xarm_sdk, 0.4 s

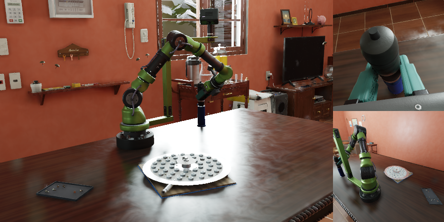R -17 432 921, -79 1 -61, 0 100 1, 37. Camera 1256 -786 1228, -77 60 -21, 62 79 -3
arm.set_servo_cartesian([-16.8, 432.0, 920.8, 178.7, -52.1, -179.1])
arm.set_gripper_position(332)

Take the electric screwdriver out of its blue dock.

arm.set_servo_cartesian([-15.5, 431.4, 944.0, 178.8, -52.1, -179.1])
arm.set_gripper_position(0)
